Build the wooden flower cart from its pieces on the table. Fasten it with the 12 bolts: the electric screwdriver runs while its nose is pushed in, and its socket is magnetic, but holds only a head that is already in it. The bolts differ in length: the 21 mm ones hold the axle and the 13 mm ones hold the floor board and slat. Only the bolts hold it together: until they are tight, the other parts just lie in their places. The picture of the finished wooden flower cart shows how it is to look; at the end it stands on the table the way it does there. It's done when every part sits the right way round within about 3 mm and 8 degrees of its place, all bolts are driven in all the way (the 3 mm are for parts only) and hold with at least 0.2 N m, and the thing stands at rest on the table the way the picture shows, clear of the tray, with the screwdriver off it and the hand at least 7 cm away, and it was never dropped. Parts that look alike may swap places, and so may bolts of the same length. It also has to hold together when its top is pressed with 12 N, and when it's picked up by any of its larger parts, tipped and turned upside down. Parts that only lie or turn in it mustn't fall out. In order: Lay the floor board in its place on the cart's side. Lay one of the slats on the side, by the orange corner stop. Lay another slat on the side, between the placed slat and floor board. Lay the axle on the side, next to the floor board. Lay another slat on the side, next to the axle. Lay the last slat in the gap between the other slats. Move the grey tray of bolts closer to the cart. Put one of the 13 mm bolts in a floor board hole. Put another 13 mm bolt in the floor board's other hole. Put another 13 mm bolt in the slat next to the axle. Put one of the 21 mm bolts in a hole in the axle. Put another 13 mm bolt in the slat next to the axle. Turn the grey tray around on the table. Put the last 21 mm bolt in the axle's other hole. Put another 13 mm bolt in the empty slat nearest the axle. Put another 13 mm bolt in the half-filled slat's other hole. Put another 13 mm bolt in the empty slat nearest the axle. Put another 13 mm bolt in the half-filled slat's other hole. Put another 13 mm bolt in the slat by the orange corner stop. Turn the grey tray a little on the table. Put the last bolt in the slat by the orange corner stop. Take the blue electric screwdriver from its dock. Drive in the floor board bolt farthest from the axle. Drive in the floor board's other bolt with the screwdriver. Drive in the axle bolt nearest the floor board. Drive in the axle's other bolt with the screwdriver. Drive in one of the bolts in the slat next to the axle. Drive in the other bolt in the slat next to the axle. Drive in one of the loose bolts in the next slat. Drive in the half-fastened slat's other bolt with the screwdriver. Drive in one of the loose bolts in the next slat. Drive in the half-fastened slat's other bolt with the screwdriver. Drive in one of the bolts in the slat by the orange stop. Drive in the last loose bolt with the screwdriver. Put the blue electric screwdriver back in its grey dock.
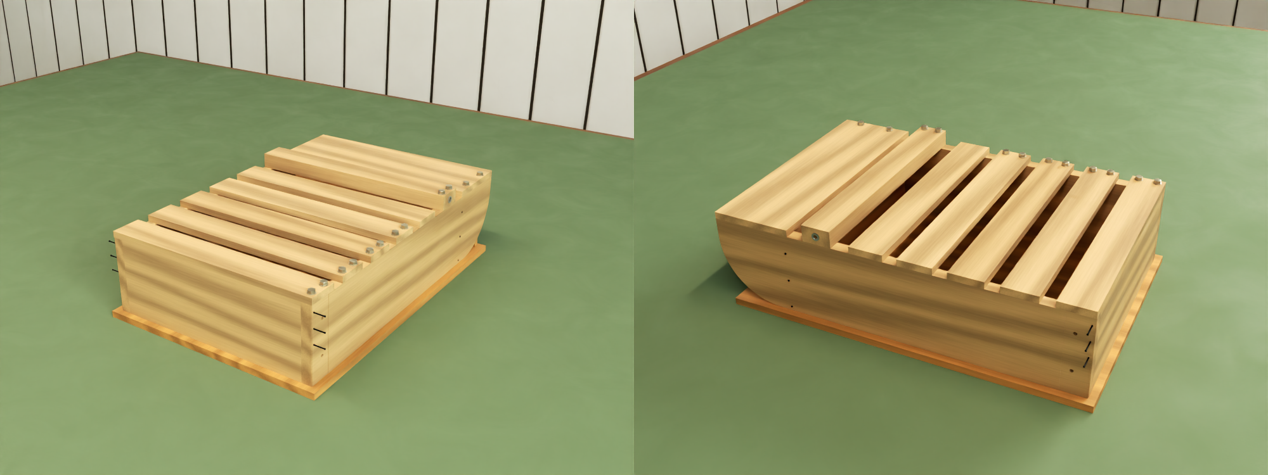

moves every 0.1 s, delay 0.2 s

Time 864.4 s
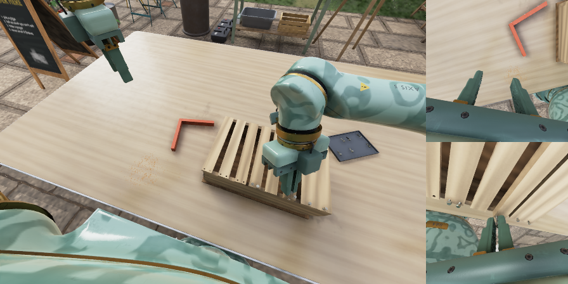C557 R541586276515589456594501534006e600535274 L444554335500600499567500426049e384510297 E518557

R500500499
R500500499
R501500499
hold
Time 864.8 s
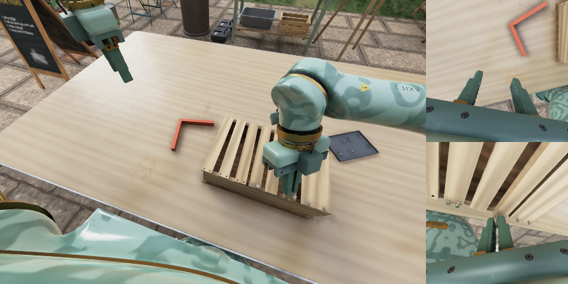C557 R541586276515589456594501534006e601536274 L444554336500600499567500426049e384510297 E518557

R500500500
hold
R499500500
hold
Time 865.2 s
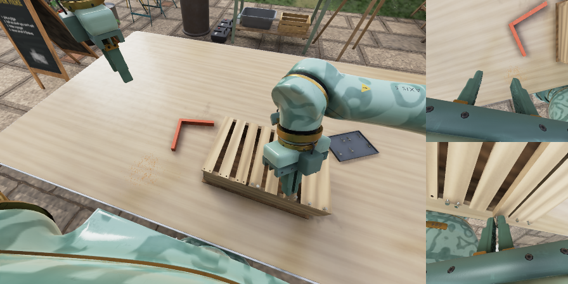C557 R541586276515589456594501534006e601536274 L444554336500600499567500426049e384510297 E518557

R500501499
hold
hold
hold
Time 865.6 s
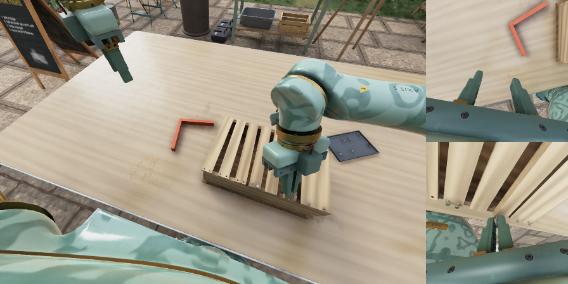C557 R541587276515589456594501534006e601536274 L444554336500600499567500426049e384510297 E518557

hold
hold
hold
hold
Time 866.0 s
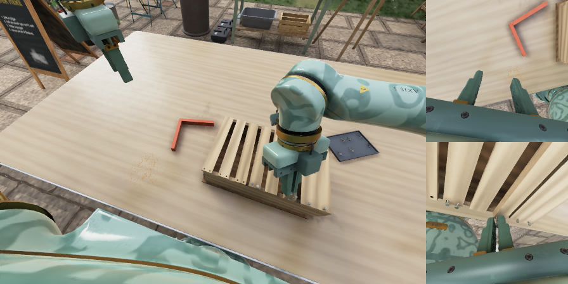C557 R541587276515589456594501534006e601536274 L444554336500600499567500426049e384510297 E518557

hold
hold
hold
hold
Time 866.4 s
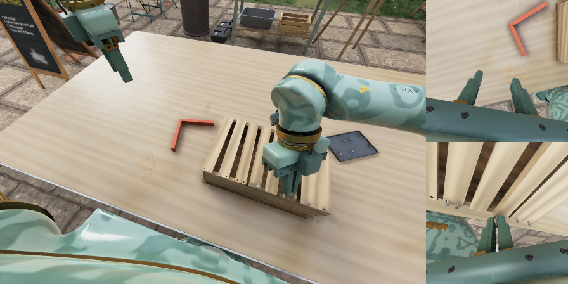C557 R541587276515589456594501534006e601536274 L444554336500600499567500426049e384510297 E518557

hold
hold
hold
hold
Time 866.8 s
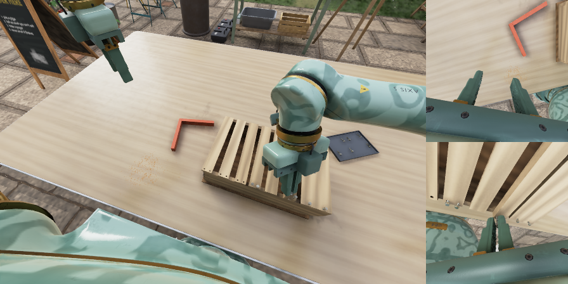C557 R541587276515589456594501534006e601536274 L444554336500600499567500426049e384510297 E518557

hold
hold
hold
hold
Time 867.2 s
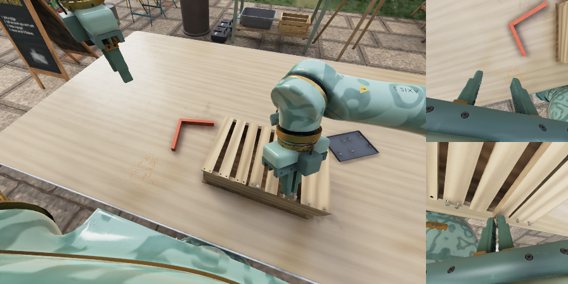C557 R541587276515589456594501534006e601536274 L444554336500600499567500426049e384510297 E518557

hold
hold
hold
hold
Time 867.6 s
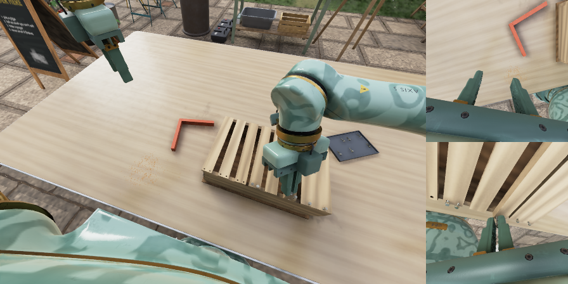C557 R541587276515589456594501534006e601536274 L444554336500600499567500426049e384510297 E518557

hold
hold
hold
hold
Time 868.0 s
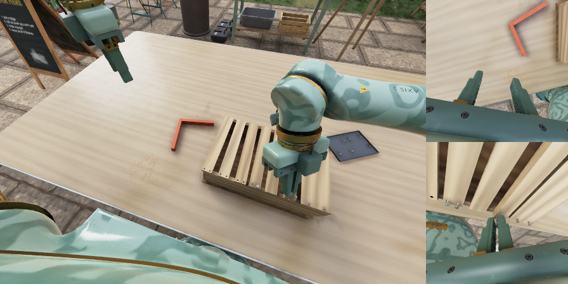C557 R541587276515589456594501534006e601536274 L444554336500600499567500426049e384510297 E518557

hold
hold
hold
hold
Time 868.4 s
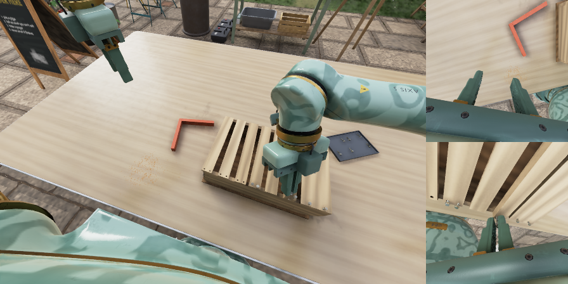C557 R541587276515589456594501534006e601536274 L444554336500600499567500426049e384510297 E518557

hold
hold
hold
hold
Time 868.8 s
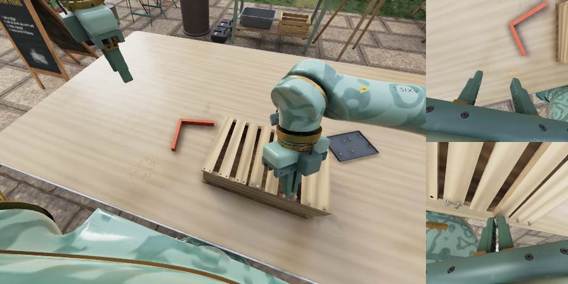C557 R541587276515589456594501534006e601536274 L444554336500600499567500426049e384510297 E518557

hold
hold
hold
hold
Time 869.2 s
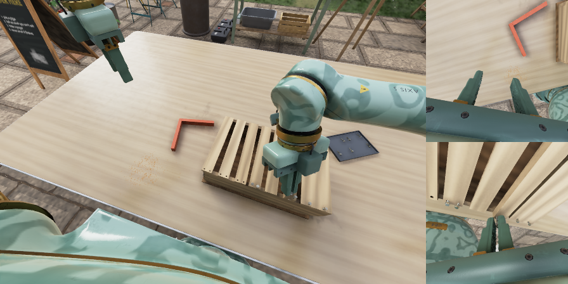C557 R541587276515589456594501534006e601536274 L444554336500600499567500426049e384510297 E518557

hold
hold
hold
hold
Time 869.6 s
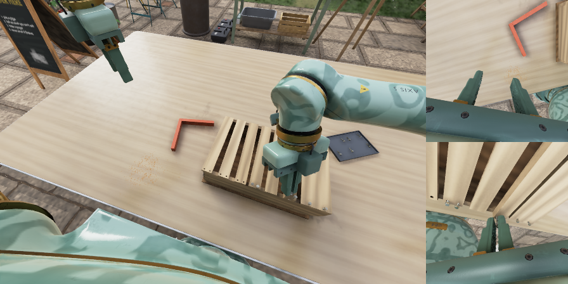C557 R541587276515589456594501534006e601536274 L444554336500600499567500426049e384510297 E518557

hold
hold
hold
hold
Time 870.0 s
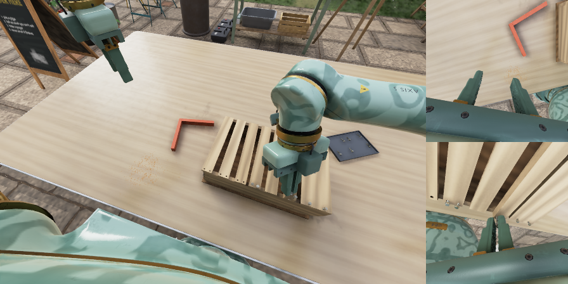C557 R541587276515589456594501534006e601536274 L444554336500600499567500426049e384510297 E518557

hold
hold
hold
hold
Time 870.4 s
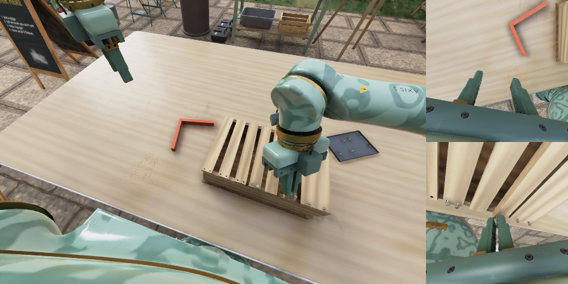C557 R541587276515589456594501534006e601536274 L444554336500600499567500426049e384510297 E518557

hold
hold
hold
hold
hold
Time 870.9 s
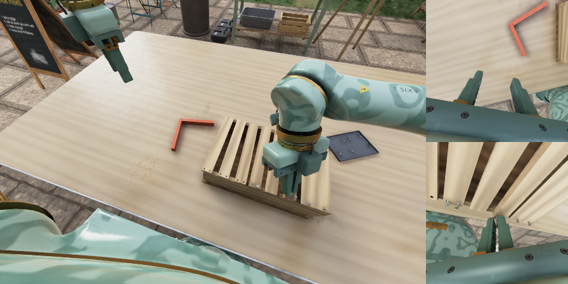C557 R541587276515589456594501534006e601536274 L444554336500600499567500426049e384510297 E518557

hold
hold
hold
hold
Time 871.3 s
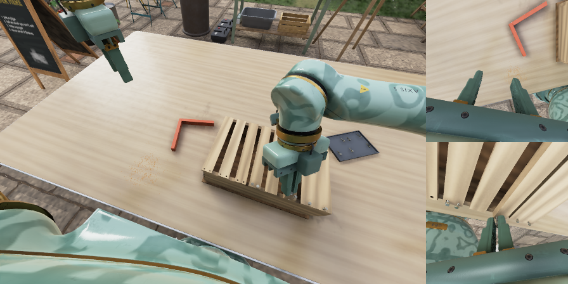C557 R541587276515589456594501534006e601536274 L444554336500600499567500426049e384510297 E518557

hold
hold
hold
hold
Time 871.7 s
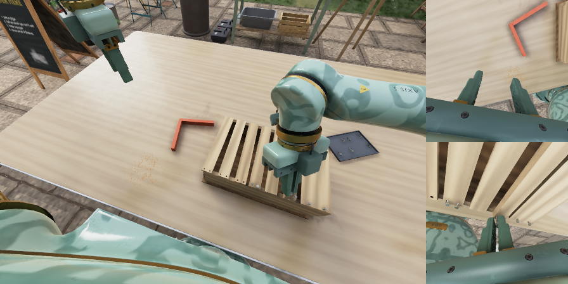C557 R541587276515589456594501534006e601536274 L444554336500600499567500426049e384510297 E518557

hold
hold
hold
R500501500
R500502500
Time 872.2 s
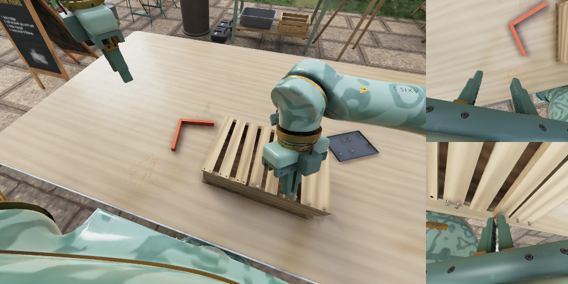C557 R541587276515589456594501534006e601536274 L444554336500600499567500426049e384510297 E518557

R499503499
R499503499
hold
R500501500
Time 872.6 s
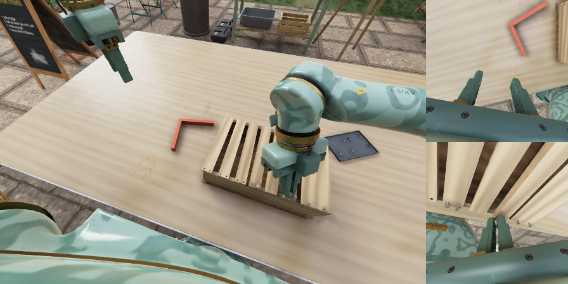C557 R541588276515589456594501534006e601537274 L444554336500600499567500426049e384510297 E518557

R500501500
R500501500500500500505
hold
R500499499
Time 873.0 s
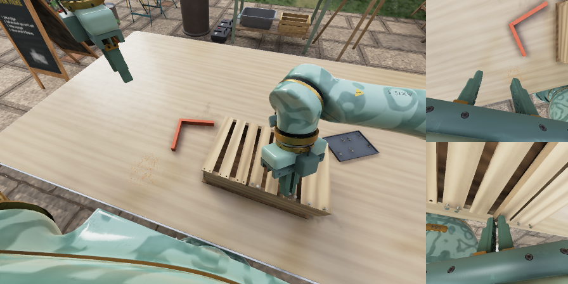C557 R541589276515589456594501534008e600537274 L444554336500600499567500426049e384510297 E518557

hold
hold
hold
hold
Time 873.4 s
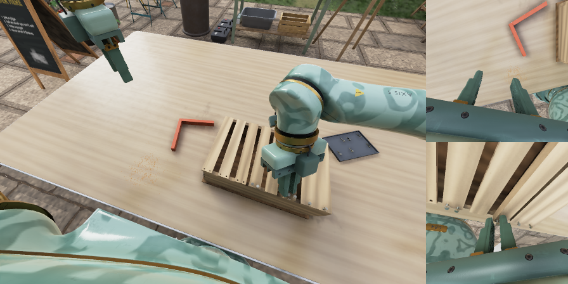C557 R541589276515589456594501534011e600537274 L444554336500600499567500426049e384510297 E518557

R500498500
R500496500
R499492499
R499490499
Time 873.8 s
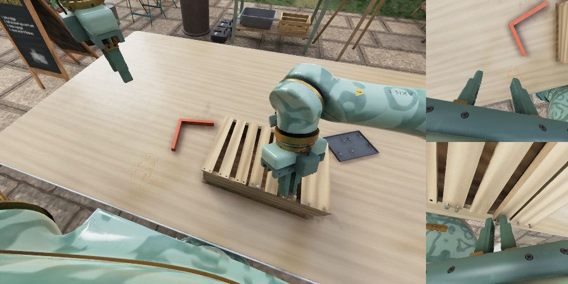C557 R541588276515589456594501534011e601536274 L444554336500600499567500426049e384510297 E518557

R499490499
R500491499
R500490499
R501487500
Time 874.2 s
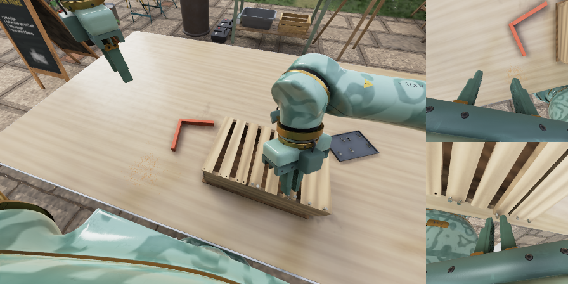C557 R541584276515589456594501535011e600534274 L444554336500600499567500426049e384510297 E518557

R500486500
R500487500
R500489499
R500492500
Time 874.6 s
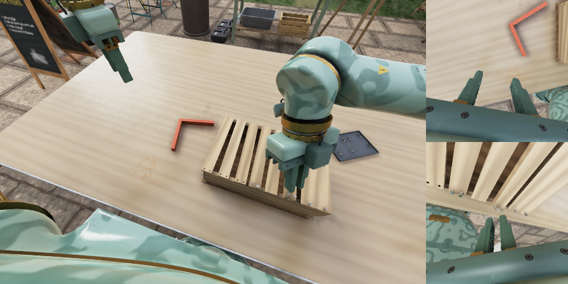C557 R541579276515589456594501534011e600530274 L444554336500600499567500426049e384510297 E518557

R500496500
hold
hold
hold
